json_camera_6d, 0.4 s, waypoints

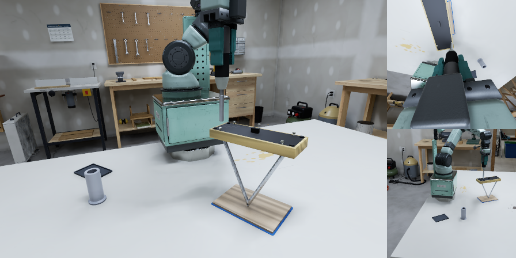R 65 -155 484, 3 95 30, -66 24 -71, 34. Camera 370, -4 -95 -30
{"arm": {"position": [0.065, -0.155, 0.484], "rotation": [0.747, 0.178, -0.641, -0.664, 0.241, -0.708], "gripper": 0.034}}

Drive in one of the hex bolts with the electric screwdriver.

{"arm": {"position": [0.067, -0.152, 0.485], "rotation": [0.746, 0.178, -0.641, -0.665, 0.241, -0.707], "gripper": 0.000}}
